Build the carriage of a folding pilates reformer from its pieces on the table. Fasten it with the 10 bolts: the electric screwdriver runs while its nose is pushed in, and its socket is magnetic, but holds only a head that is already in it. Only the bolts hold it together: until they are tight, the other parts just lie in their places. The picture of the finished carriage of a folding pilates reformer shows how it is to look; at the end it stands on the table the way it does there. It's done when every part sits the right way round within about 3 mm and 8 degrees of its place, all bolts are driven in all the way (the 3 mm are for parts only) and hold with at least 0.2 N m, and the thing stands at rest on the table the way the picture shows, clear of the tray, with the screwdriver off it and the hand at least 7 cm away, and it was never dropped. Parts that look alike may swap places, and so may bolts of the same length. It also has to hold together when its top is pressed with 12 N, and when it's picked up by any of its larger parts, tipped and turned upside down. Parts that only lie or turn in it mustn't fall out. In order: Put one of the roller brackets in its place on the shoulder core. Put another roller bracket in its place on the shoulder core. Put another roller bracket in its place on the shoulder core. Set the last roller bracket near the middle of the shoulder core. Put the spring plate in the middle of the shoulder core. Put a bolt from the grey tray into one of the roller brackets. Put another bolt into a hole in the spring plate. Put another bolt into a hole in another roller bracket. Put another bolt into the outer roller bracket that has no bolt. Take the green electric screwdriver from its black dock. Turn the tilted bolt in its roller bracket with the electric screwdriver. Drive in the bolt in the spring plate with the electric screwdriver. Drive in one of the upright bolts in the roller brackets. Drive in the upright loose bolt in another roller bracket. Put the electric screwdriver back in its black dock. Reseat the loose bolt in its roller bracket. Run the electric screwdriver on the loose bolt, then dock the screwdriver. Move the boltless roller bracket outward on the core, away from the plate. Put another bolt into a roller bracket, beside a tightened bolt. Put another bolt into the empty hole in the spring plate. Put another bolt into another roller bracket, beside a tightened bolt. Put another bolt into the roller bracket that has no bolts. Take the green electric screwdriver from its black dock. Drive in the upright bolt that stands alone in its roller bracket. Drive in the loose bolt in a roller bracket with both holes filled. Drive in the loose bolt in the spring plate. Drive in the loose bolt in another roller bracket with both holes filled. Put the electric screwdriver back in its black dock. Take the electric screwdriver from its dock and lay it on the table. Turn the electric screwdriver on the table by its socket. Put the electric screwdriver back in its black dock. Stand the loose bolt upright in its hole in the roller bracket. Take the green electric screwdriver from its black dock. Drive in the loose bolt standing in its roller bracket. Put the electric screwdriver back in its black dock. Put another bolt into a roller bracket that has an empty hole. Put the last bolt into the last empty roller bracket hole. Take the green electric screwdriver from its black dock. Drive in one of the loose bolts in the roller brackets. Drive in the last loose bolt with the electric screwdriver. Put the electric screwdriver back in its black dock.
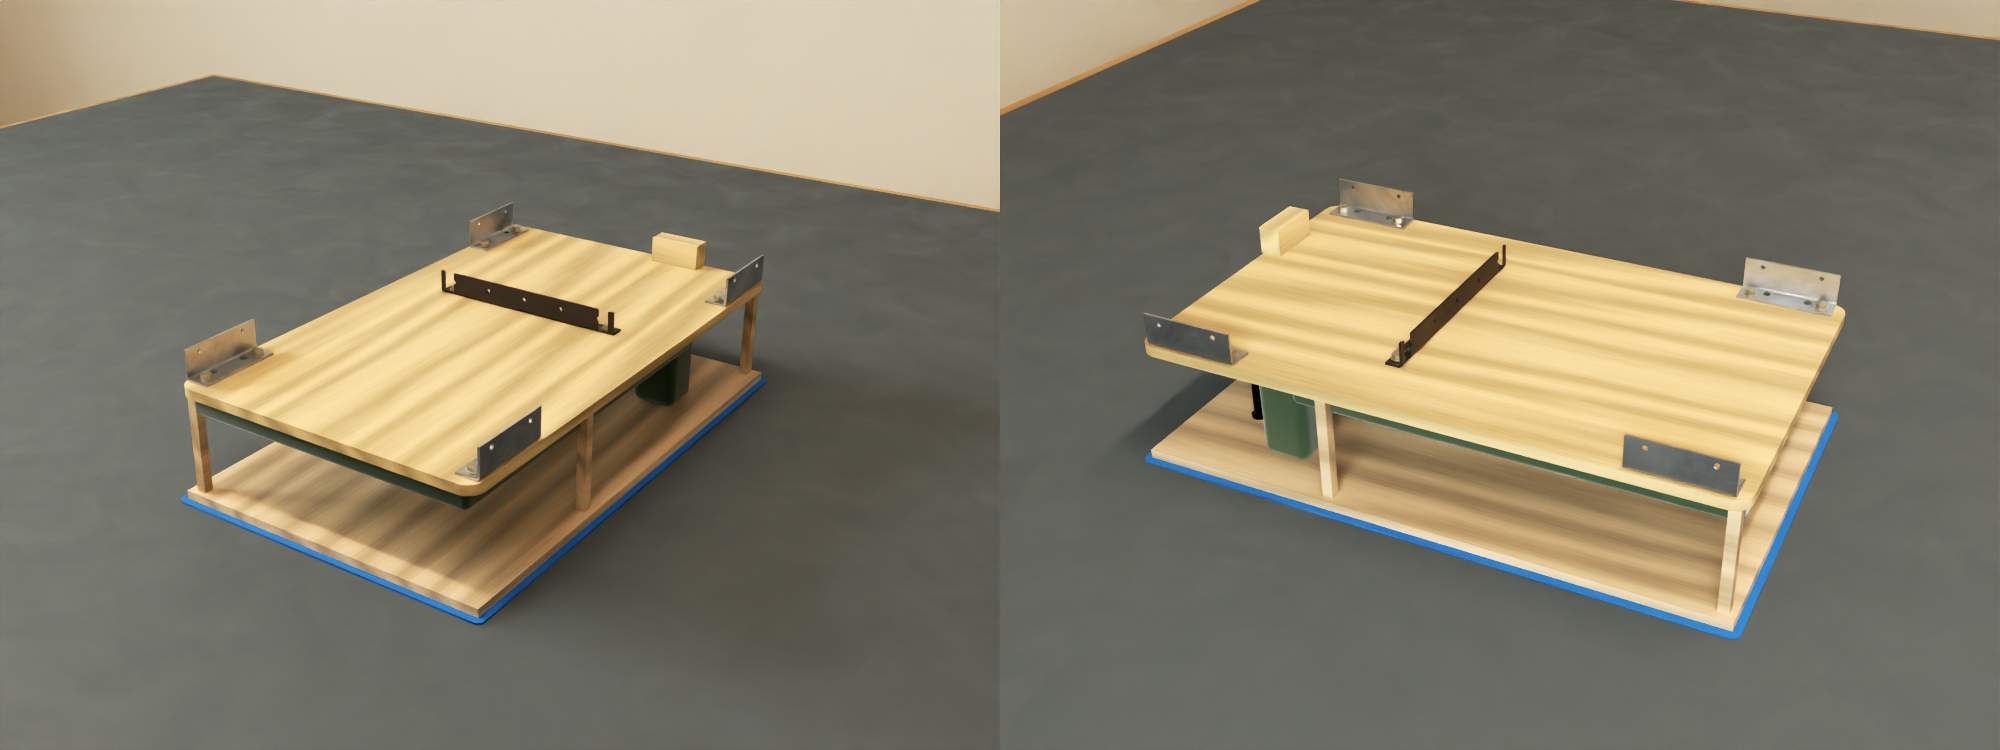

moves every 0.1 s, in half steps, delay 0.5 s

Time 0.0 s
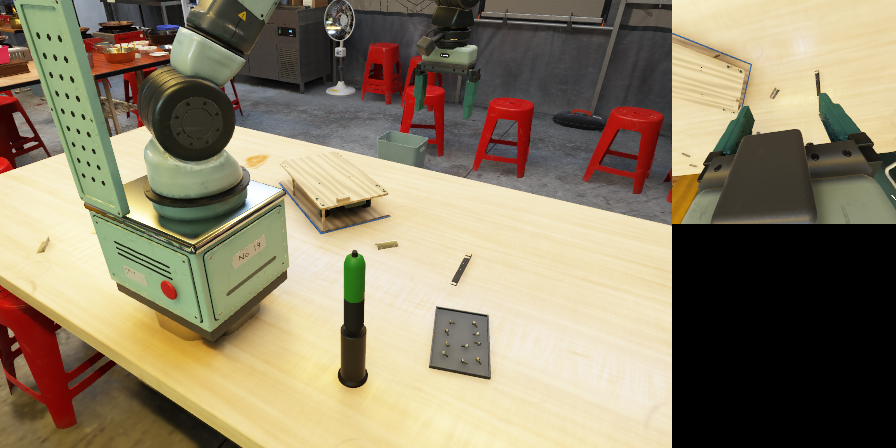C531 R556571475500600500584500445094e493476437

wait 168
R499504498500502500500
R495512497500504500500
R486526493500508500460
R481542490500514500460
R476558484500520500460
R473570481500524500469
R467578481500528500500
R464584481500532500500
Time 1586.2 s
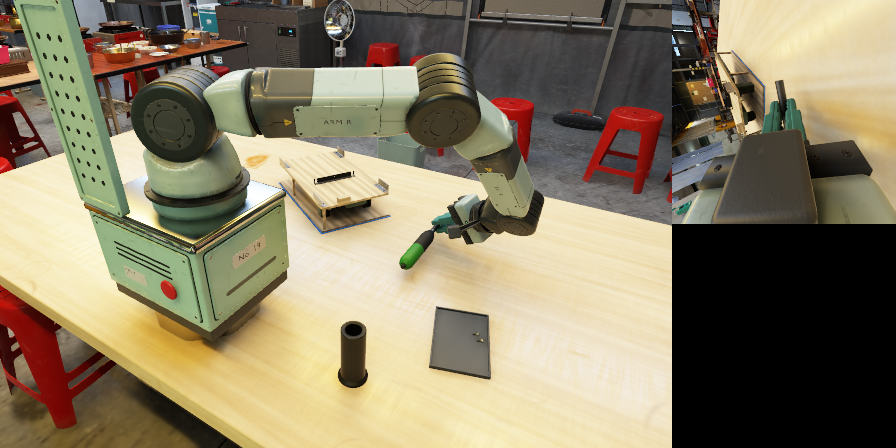C531 R559635469454554570548582469011e536544402

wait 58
R498500501
R498502501501500502500
R500504500503500500500
R500506497503500497500
R499508498503500497500
R499508498502502496500
R502506499498502494500
R502504499494500490500
R500502500491500487500
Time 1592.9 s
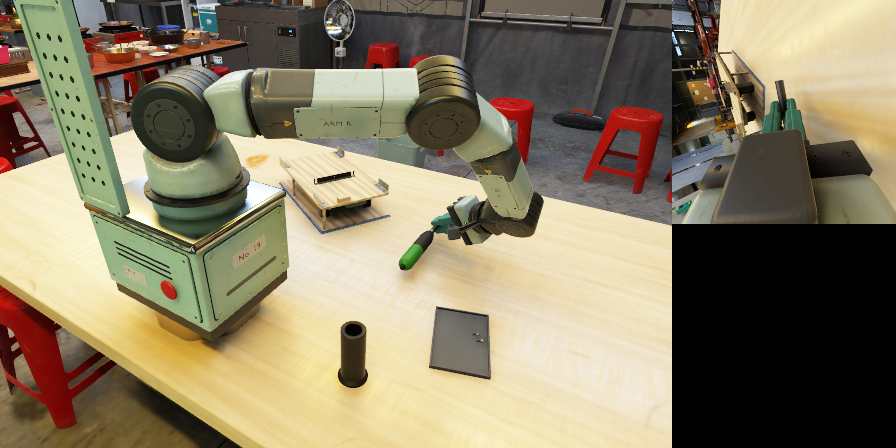C531 R559636469454553571549582470011e536545401

R500502500487502485500
R500502500486502483500
R500502500486500483500
R502502499487500482500
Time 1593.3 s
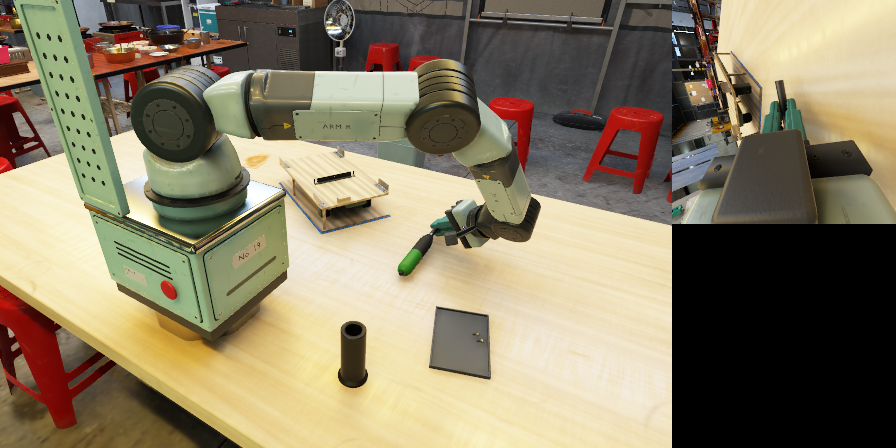C531 R559637469457555572553580470011e536544400

R502502499487500482500
R500502500487500482500
R500500500486498483500
R500500500486498483500
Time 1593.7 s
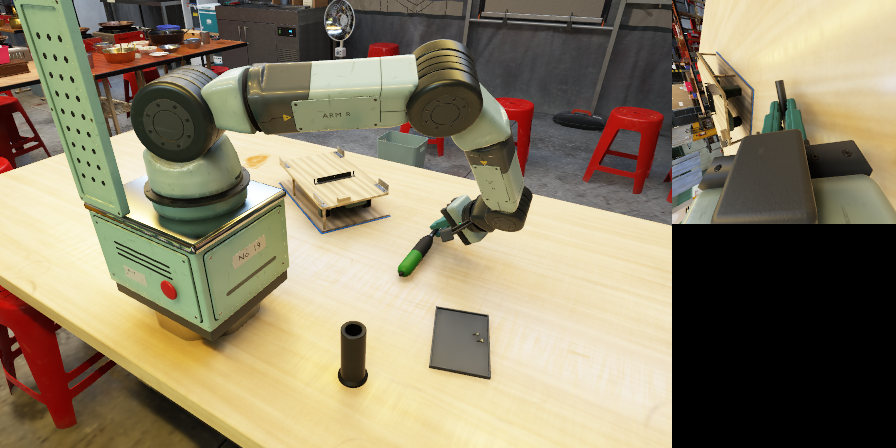C531 R558638469465565567561570464011e536536401

R502500499487500482500
R502500499487500482500
R502500499487500482500
R502502499487500482500
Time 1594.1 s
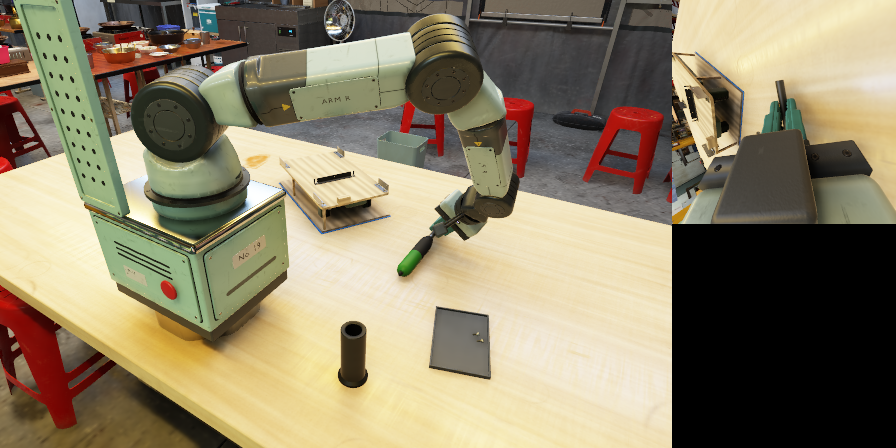C531 R559639470475575561569558457011e535529403

R502502499487500482500
R500502500487498482500
R502500499487498482500
R502500499486498483500
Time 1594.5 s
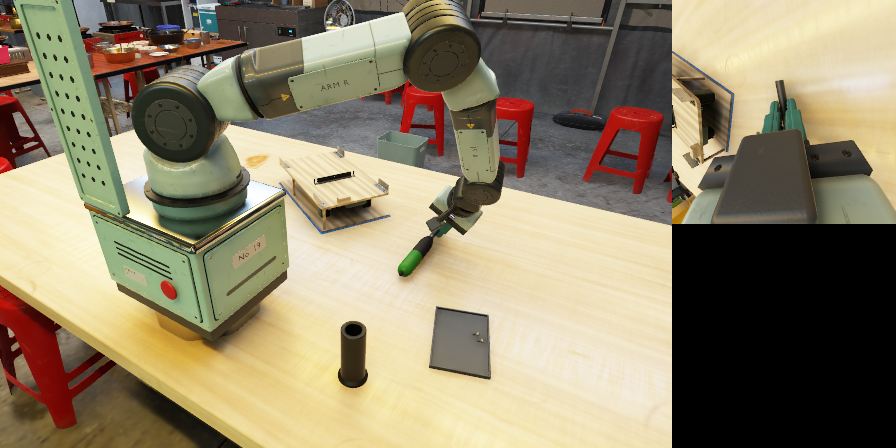C531 R559639470485583554576544453011e533523407

R502500499486498483500
R500500500486500483500
R502500499487500482500
R500500500486500483500
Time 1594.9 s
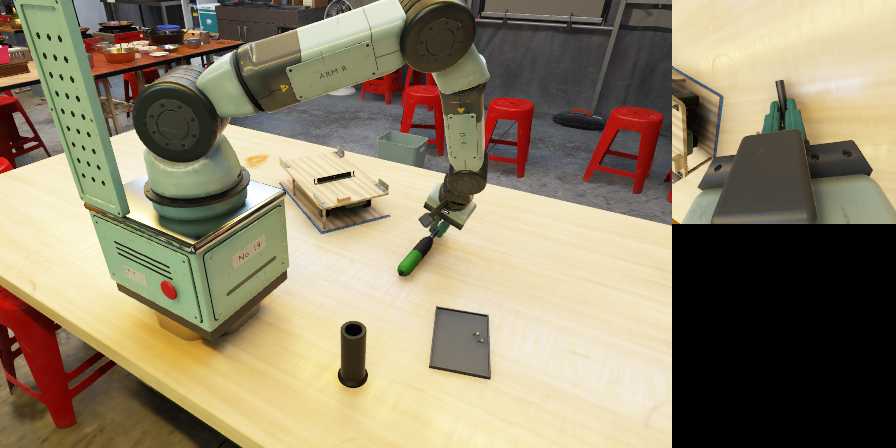C531 R559639469496589546580530448011e531517412

R499500498487500485500
R499498498489500488500
R499500496492500494500
hold
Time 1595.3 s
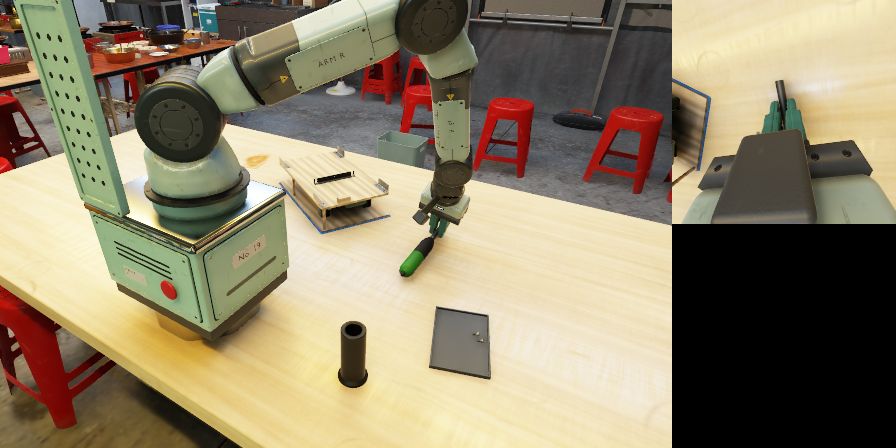C531 R559640469508592537583514447011e529513418

R500500500497502500500
hold
hold
R499498498
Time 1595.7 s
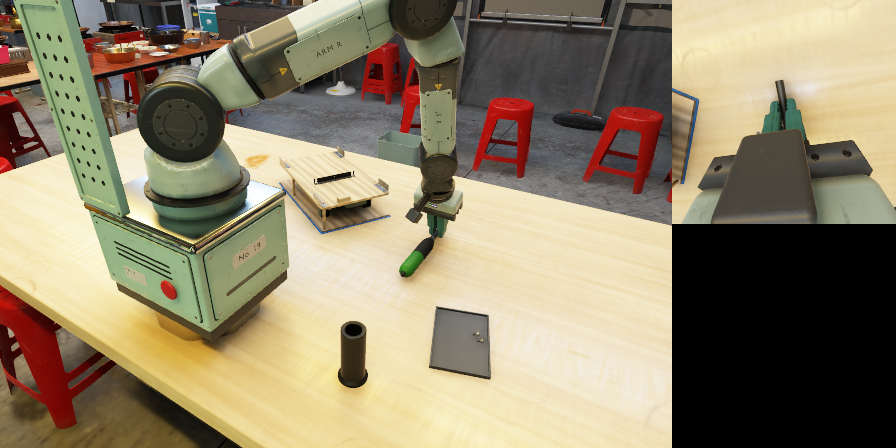C531 R559640469518594530584501446011e527511425

hold
hold
hold
hold
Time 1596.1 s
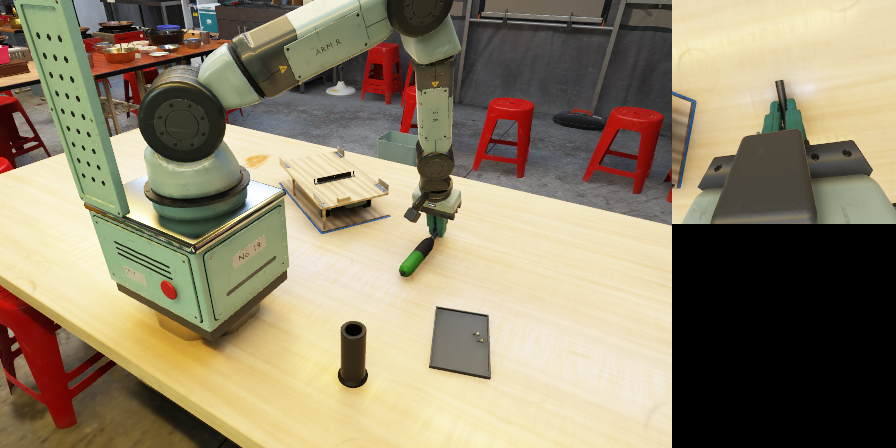C531 R559640469519594529584500446011e527511426

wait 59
R497500500
hold
R497502500
hold
R498502501
R498504501
hold
hold
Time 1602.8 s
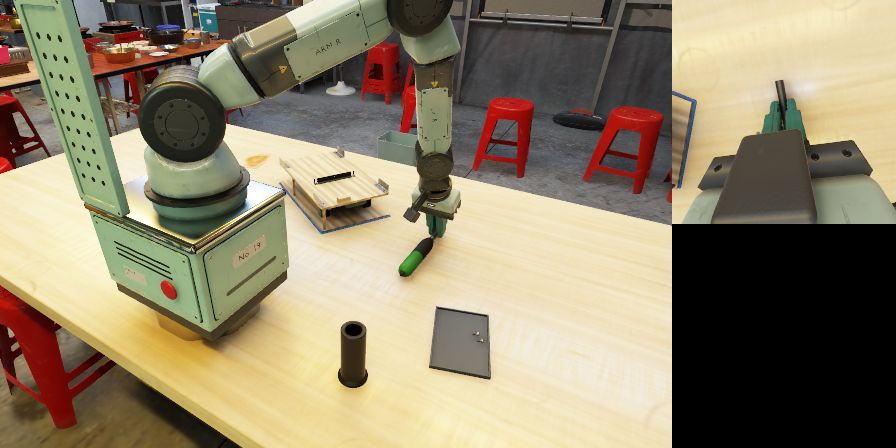C531 R559640469519594529584500446011e527511426

hold
hold
hold
hold
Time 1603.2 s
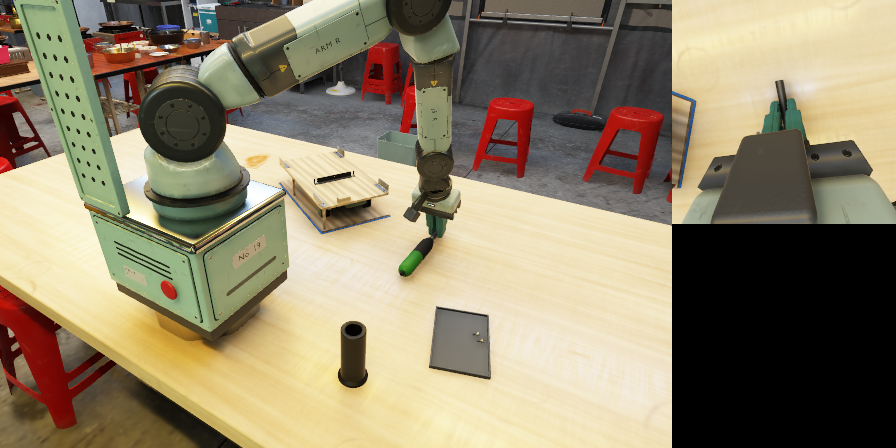C531 R559640469518594528584500446011e526511427

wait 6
R500504500502500499515
hold
R500504500502500499504
hold
hold
R500500500
R500500500500500500507
hold
R500500500
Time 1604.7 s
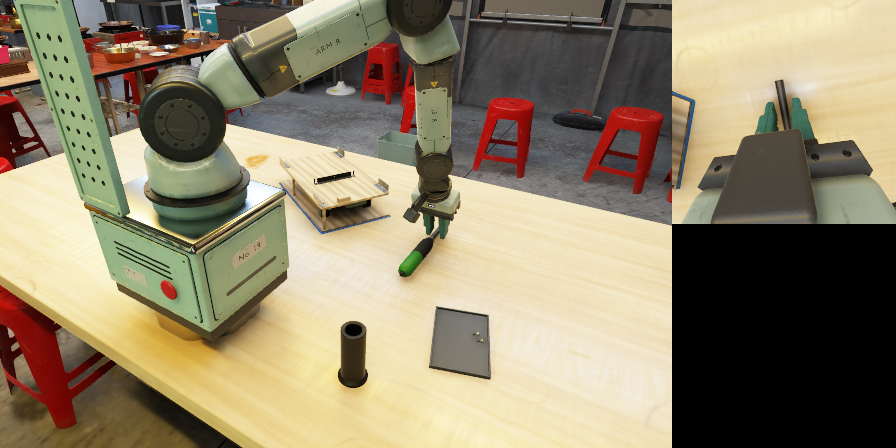C531 R559641469519594529584500446016e527511426

hold
R500500500500500500516
hold
hold
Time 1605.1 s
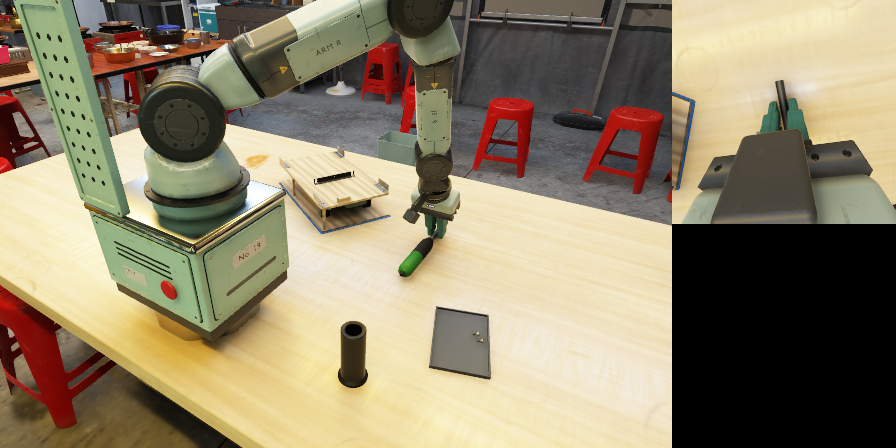C531 R559641469519594529584500446022e527511426

hold
hold
hold
hold
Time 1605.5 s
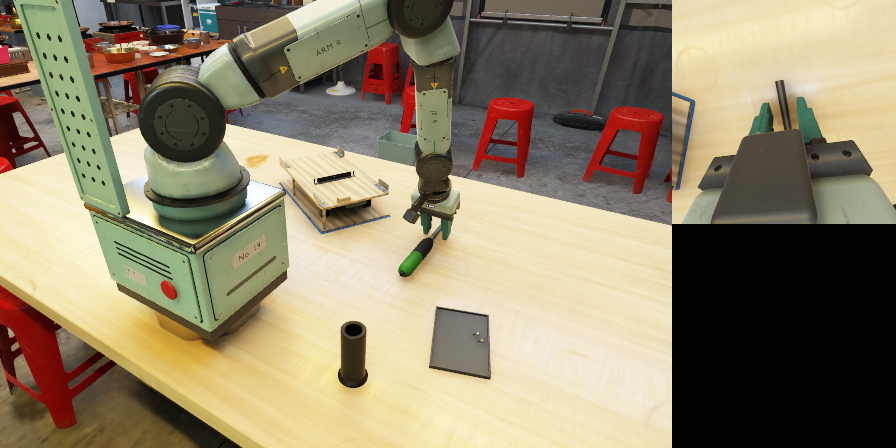C531 R559641469519594529584500446038e527511426

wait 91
R500500500500500500508
hold
hold
R500498500
hold
R499496498
R495496494
R490496485504500499500
R483498475506500498500
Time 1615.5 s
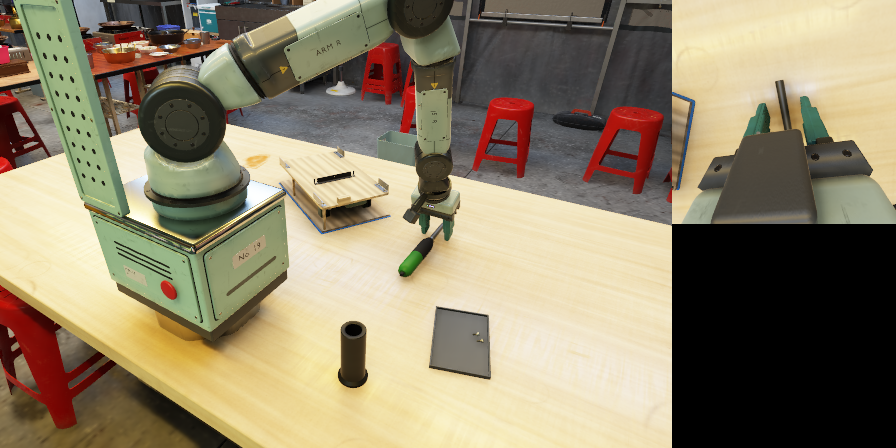C531 R559641469519594529584500446046e527511426

R476498463507500496500
R473500460506498495500
R471500454509500495500
R469500453509500495500
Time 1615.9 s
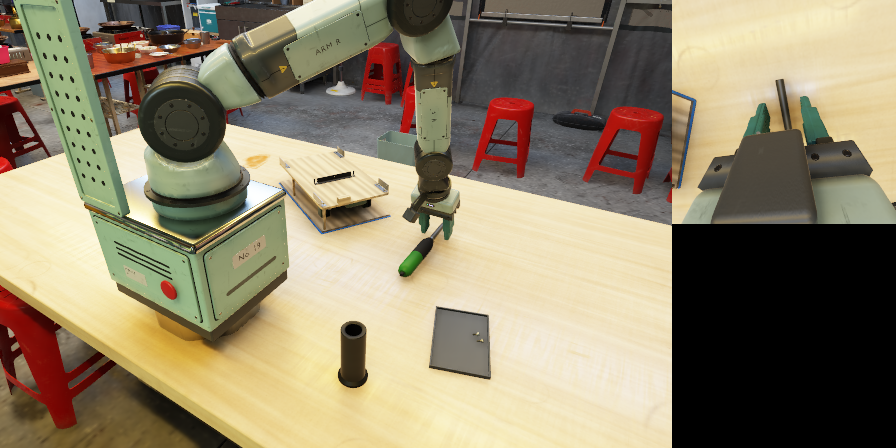C531 R558640468519594529584500446046e527511423

R471500454509500495500e499518405
R470500457509500495500
R470502460507500496500
R475502466506500495500
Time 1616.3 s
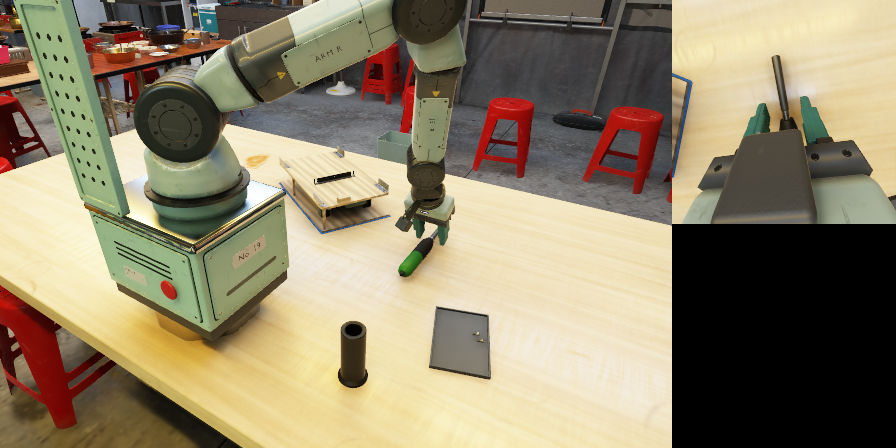C531 R553640461522592534584500446046e529512407

R482502476505500496500
R490500485
hold
hold
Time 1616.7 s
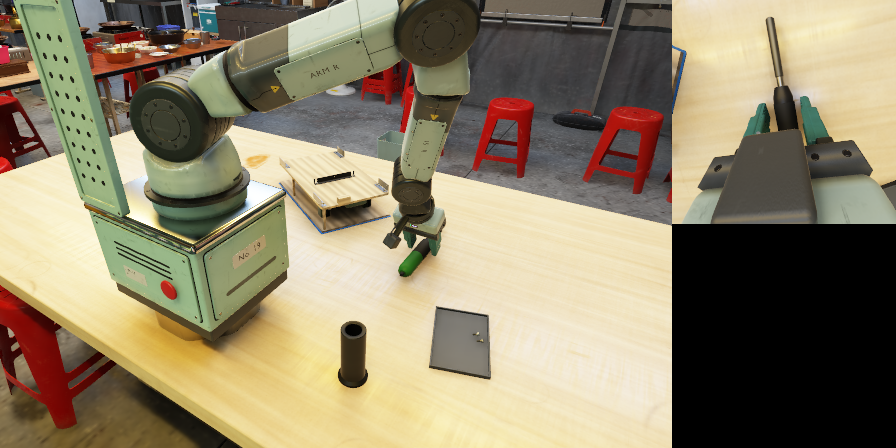C531 R547640451525588539584500446046e529515389

hold
hold
hold
hold
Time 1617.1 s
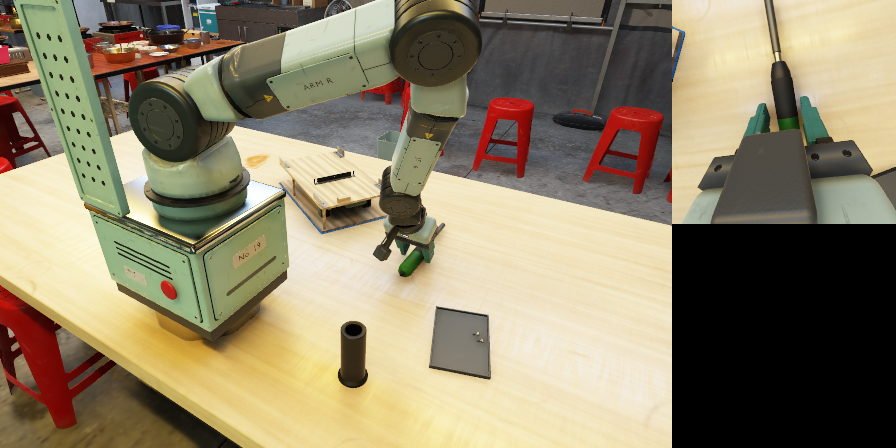C531 R544640447527587542584500446046e528517383

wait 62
R499500498502500499494
R502504499
R503506497500500500490
R504508499
hold
R500504500
R500502500500500500464
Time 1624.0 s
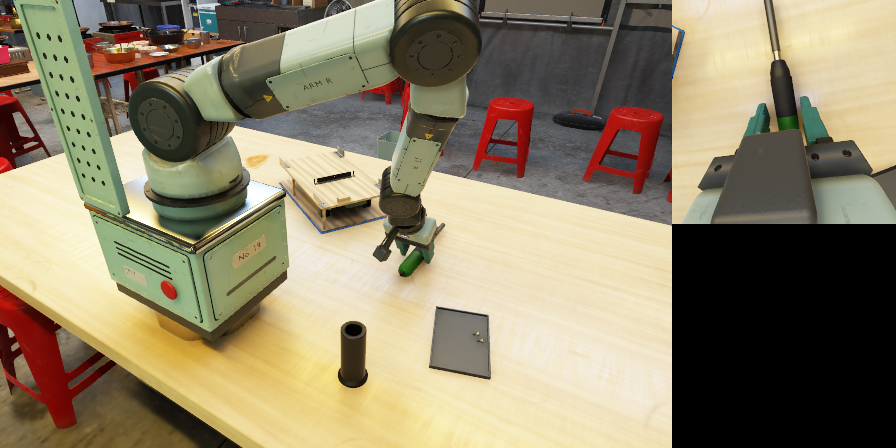C531 R544640446527587542584500446043e528518382

hold
hold
hold
hold
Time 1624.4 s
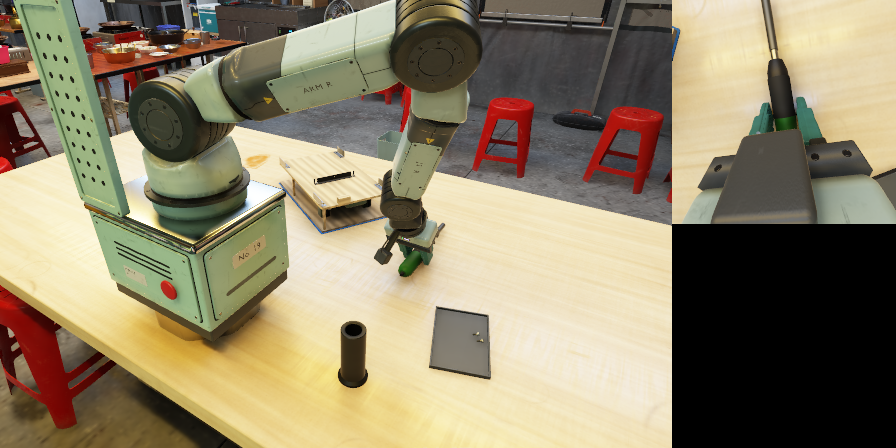C531 R544641446527587542584500446036e528519382

hold
hold
hold
hold
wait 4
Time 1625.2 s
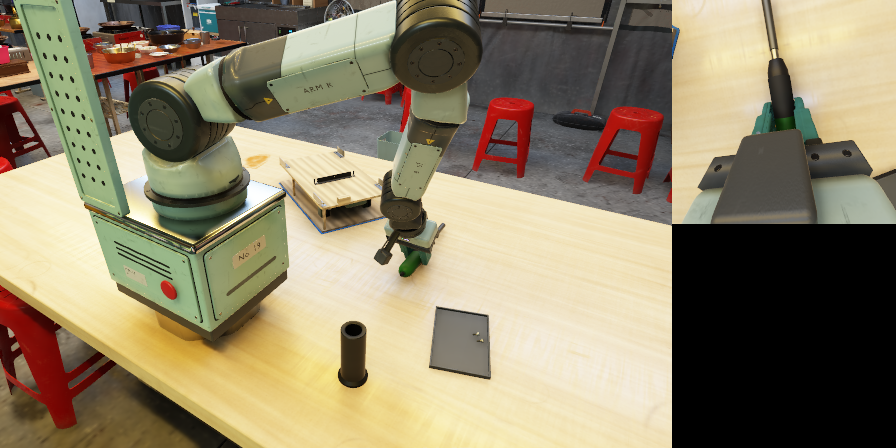C531 R544642446527587542584500446030e528519382

hold
hold
hold
hold
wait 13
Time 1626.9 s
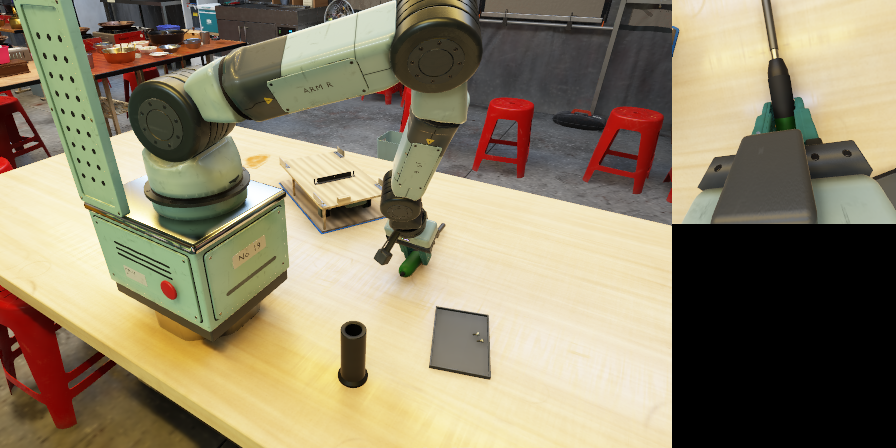C531 R544642446527587542584500446030e528519382

hold
hold
hold
hold
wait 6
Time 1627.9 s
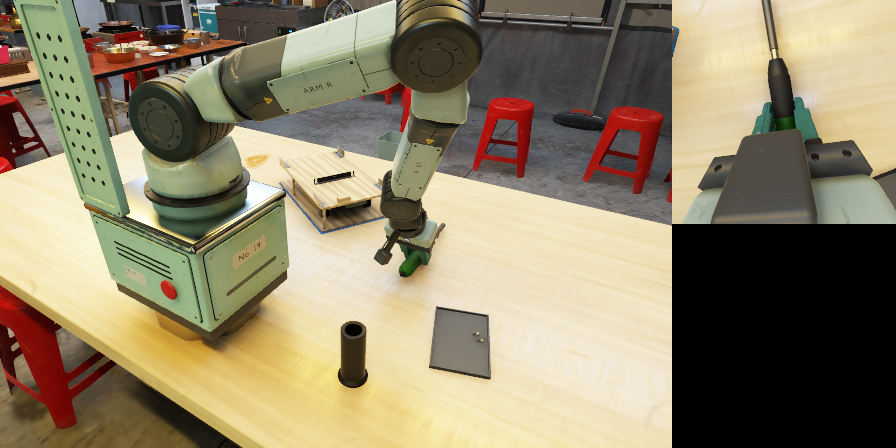C531 R544642446527587542584500446030e528519382

hold
hold
hold
hold
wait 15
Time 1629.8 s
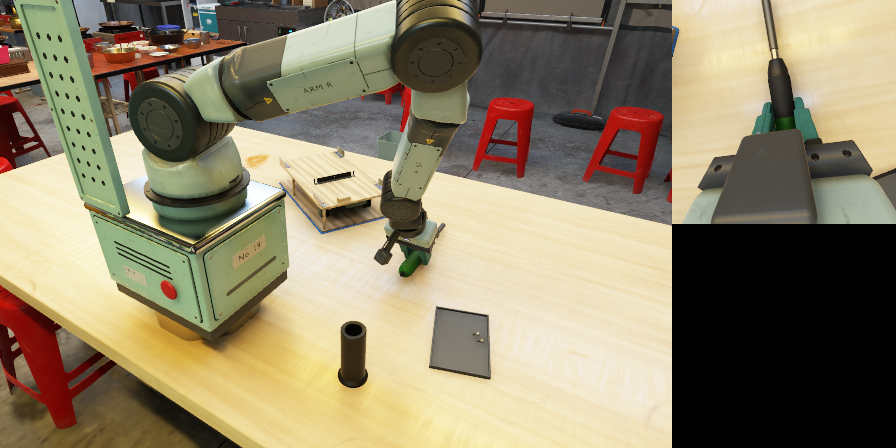C531 R544642446527587542584500446030e528519382

hold
hold
hold
hold
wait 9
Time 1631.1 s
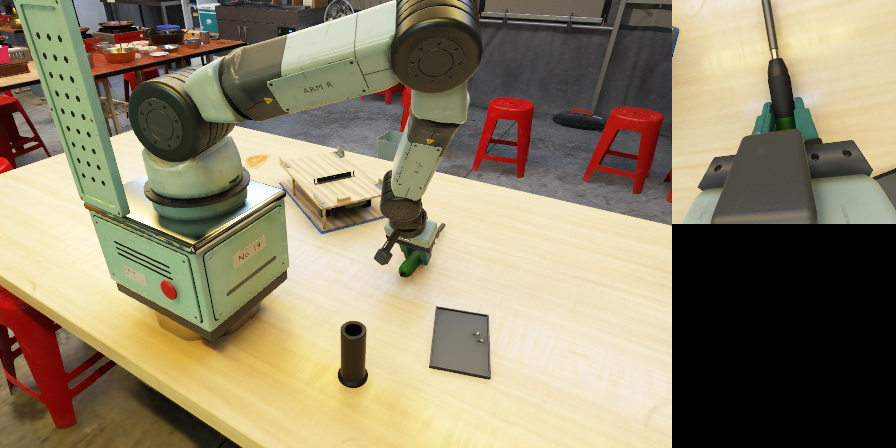C531 R544642446527587542584500446030e528519382

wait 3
R500496500
R502490499
R502482499
R500474497
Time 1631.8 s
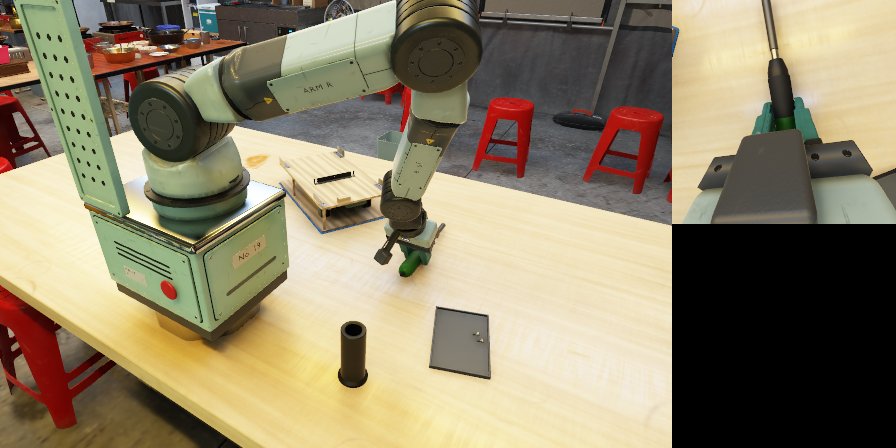C531 R544642446527587542584500446030e528519382

R497460497500498503500
R493452495501498507500
R484444490499496511500
R474440483499494517500
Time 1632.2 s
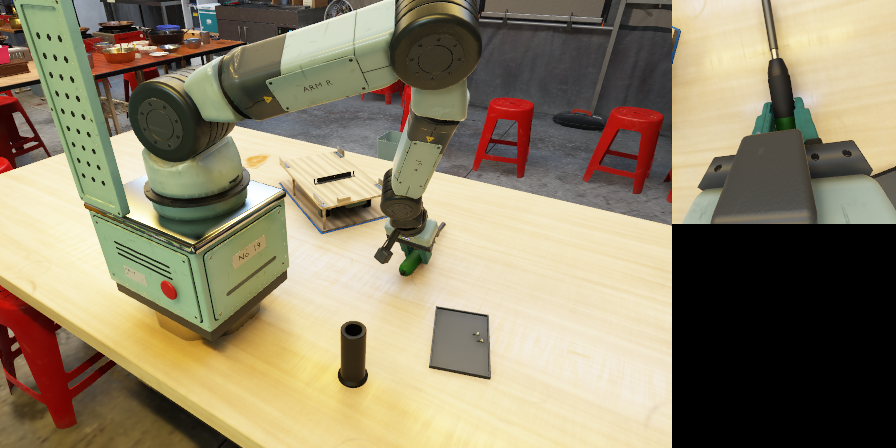C531 R545640446527587542584500446030e528517383

R467436471497490524500
R459436462494490529500
R459442453491490532500
R460448448488490532500
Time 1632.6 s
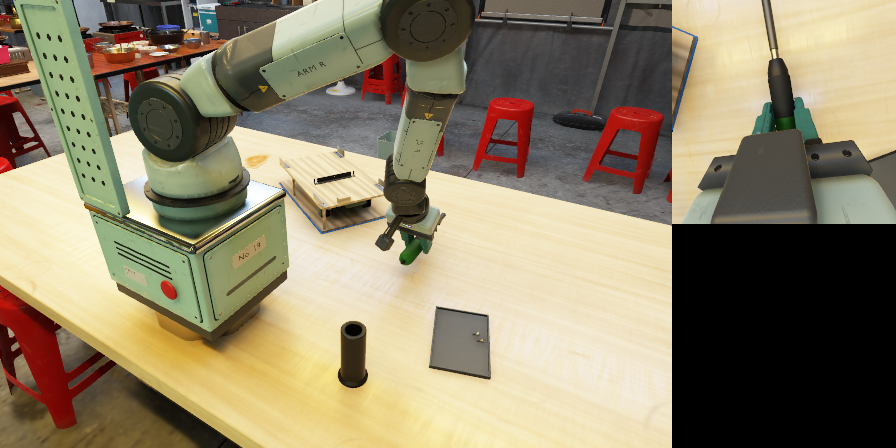C531 R543631445522588542585504447030e523506383

R461452441485492532500e460446540
R462456435481494533500
R462458432478496530500
R461456428474496528500
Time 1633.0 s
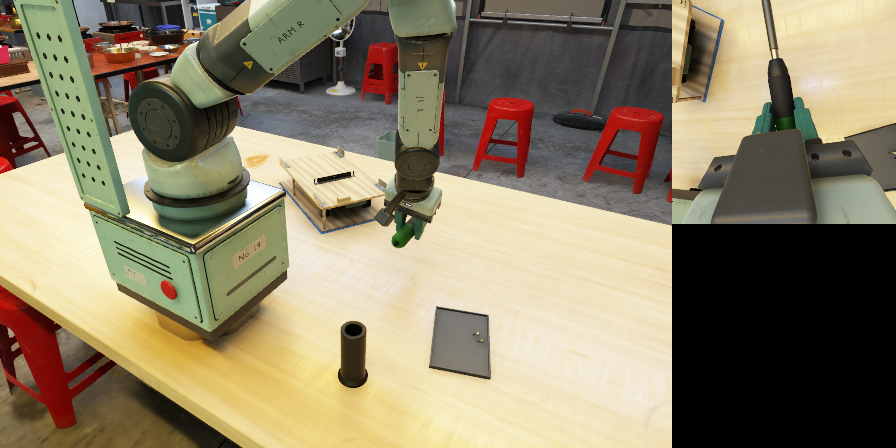C531 R535618437502592539586518452030e513491385

R462458429473498527500
R466460434473498527500
R468462433471500525500
R472462434469500522500
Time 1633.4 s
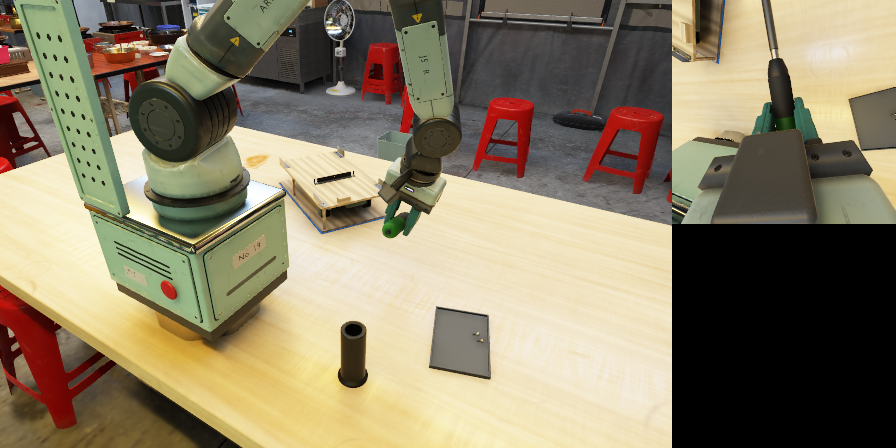C531 R527609424480594526583531453030e505481393

R472460431466500522500
R471460430466502522500
R474460430466504519500
R476458433466504516500
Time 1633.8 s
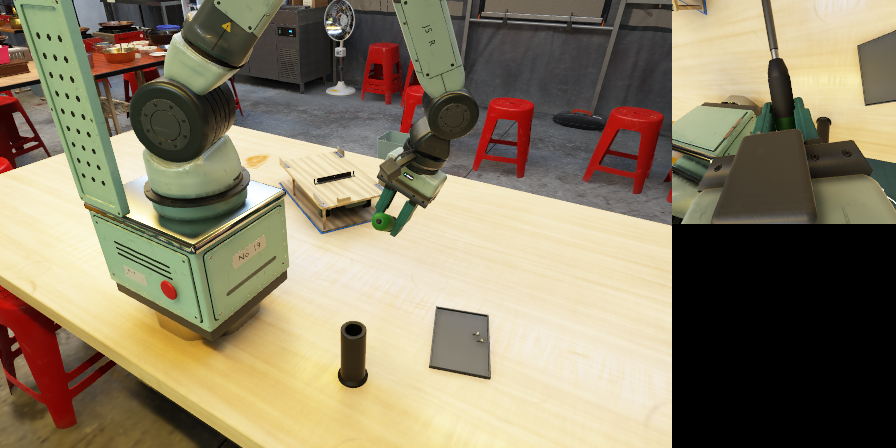C531 R520600410462592508577536448030e500476399

R479456433466504516500
R479456433463504516500
R480456435462504514500
R483456438464504513500
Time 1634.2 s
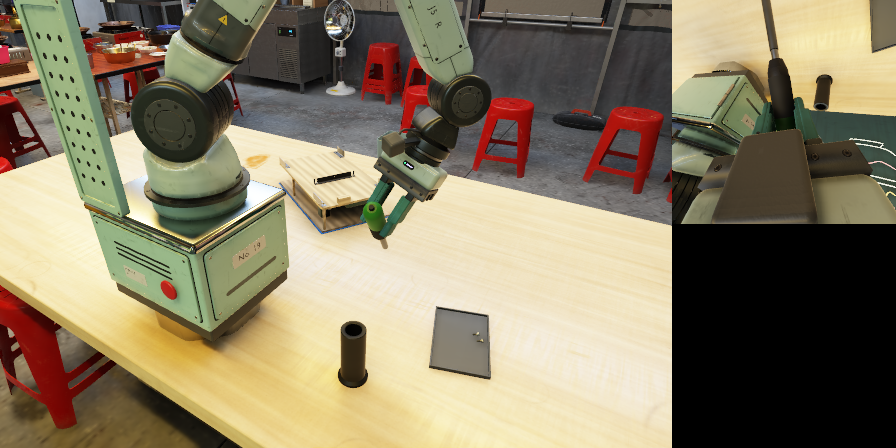C531 R514592396450585487571533438030e498474404

R484458442462504512500
R484462445462506512500
R485470452465506509500e513510502
R489478457470504508500
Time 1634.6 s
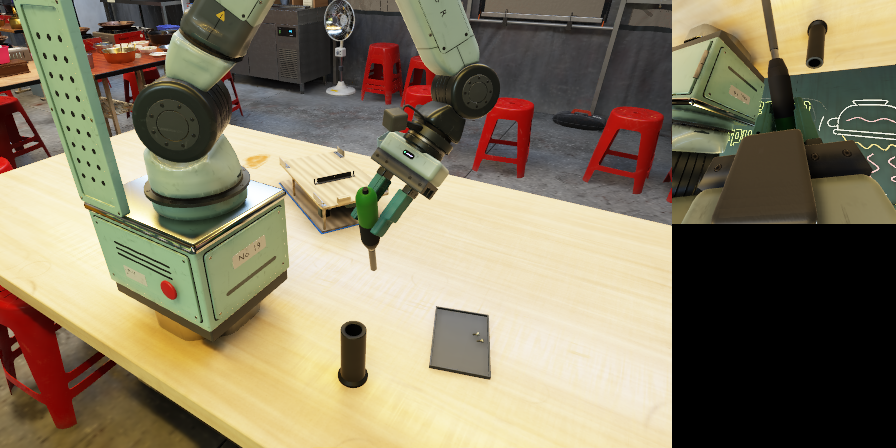C531 R509583383440574469566523429030e497473406

R494488468477502507500
R494496478483502504500
R496504490
R499506496496500501500
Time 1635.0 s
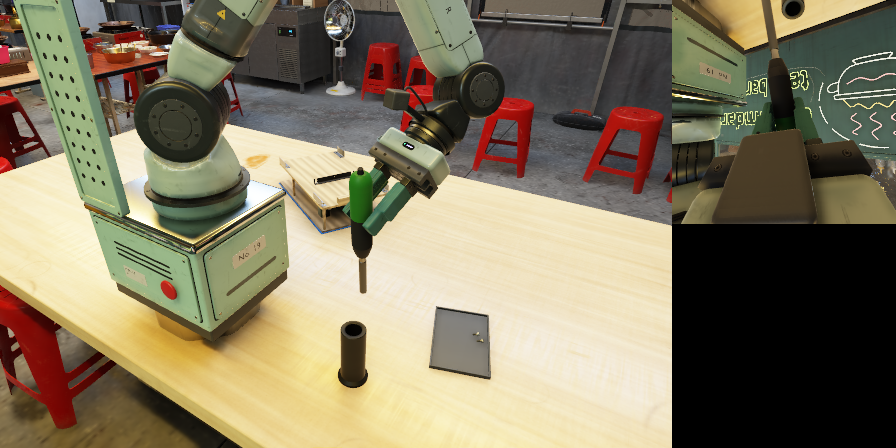C531 R506575371434559454562509422030e499474408

R499504498
hold
R500500500
hold
